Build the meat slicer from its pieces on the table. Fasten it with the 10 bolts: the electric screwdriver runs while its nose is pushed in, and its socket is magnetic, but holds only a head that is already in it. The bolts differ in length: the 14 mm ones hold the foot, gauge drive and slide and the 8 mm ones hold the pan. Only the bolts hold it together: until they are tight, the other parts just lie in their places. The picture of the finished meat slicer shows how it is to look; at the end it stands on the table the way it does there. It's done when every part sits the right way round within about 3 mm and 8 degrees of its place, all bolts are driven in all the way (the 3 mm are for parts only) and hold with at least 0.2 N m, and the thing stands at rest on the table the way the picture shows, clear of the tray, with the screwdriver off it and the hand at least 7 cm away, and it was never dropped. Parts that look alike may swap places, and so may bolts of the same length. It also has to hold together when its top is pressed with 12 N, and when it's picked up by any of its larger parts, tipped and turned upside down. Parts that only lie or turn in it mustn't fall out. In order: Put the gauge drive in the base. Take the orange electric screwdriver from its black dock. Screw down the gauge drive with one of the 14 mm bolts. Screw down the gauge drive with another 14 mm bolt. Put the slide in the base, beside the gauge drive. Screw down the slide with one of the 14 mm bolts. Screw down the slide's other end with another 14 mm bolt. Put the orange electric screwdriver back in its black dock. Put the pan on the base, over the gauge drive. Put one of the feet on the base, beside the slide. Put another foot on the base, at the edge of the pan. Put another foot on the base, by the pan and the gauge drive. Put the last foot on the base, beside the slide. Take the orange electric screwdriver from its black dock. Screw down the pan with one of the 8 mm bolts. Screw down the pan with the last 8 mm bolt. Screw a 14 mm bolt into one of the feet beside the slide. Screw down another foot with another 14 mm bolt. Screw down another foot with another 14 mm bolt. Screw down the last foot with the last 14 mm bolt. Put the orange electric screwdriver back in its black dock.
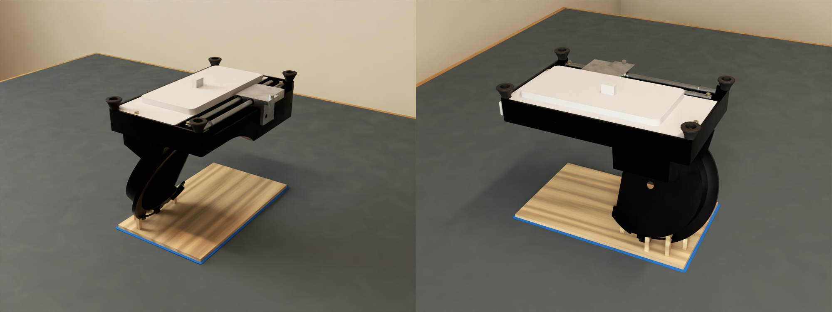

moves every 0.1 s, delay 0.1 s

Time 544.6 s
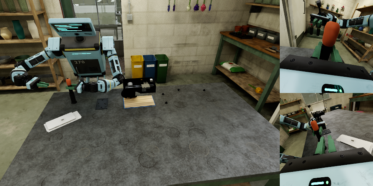C532 R319657525599516493493500400012e228650596 L348668538400499506506500600029e446684597

hold
hold
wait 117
L500500500500500500514
hold
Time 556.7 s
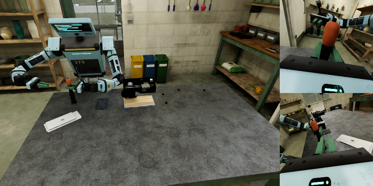C532 R319657524599516493493500400012e228650596 L348667538400500506506500600029e446683597

L503500500500500500525
L507500500
L513500500
L520500499
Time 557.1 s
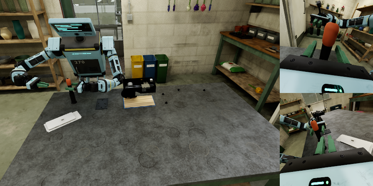C532 R319657524599516493493500400012e228650596 L349667538400499506506500600062e447683597

L525500499
L526500499
L522501499
L514501500
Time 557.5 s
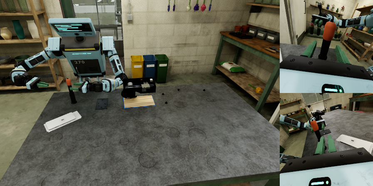C532 R319657524599516493493500400012e228650596 L361667537400500505505500600062e453683600

L507500500
L503500500
hold
hold
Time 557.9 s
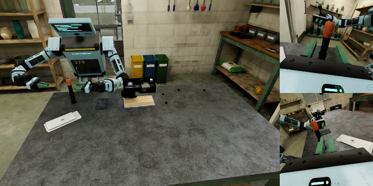C532 R319657524599516493493500400012e228650596 L364667537400499506506500600062e454683601

hold
hold
Le503497498
Le511489495
L500499499e518481492
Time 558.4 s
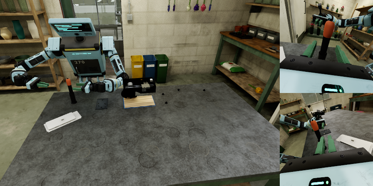C532 R319657524599516493493500400012e228650596 L363667537400499506506500600062e455682601

Le519478491
Le517479491
Le515478491
Le514478491
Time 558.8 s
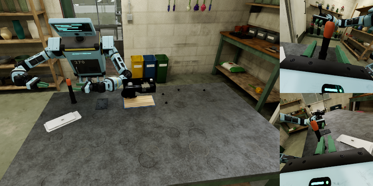C532 R319657524599516493493500400012e228650596 L363667537400499506506500600062e463673597

Le512478492
Le510478492
Le508478492
Le507478492
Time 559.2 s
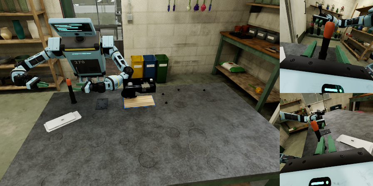C532 R319657524599516493493500400012e228650596 L363667537400499505505500600062e468664593

L500500500e506478491
Le505478491
Le503479492
hold
